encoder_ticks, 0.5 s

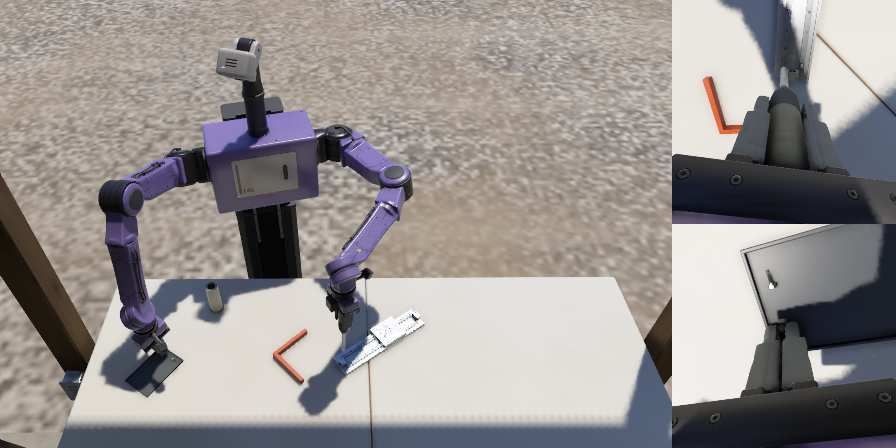R joints 121 29 -9 98 -4 -30 130, 425 -410 17, -7 8 -99, 63 -77 -11, 7. L joints 97 27 78 75 -51 -100 3, 590 128 203, 0 0 -100, 96 27 0, 29. Torso joints 766. Base. Camera 1498 -100 1486, -70 16 -70, 24 97 -2
3430,2383,1950,3160,2003,1707,3525,7,3147,2352,2939,2897,1465,910,2084,29,766,0,0,2048

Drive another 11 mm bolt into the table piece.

3421,2373,1960,3139,2014,1692,3533,7,3148,2352,2939,2898,1466,909,2085,0,767,0,0,2048
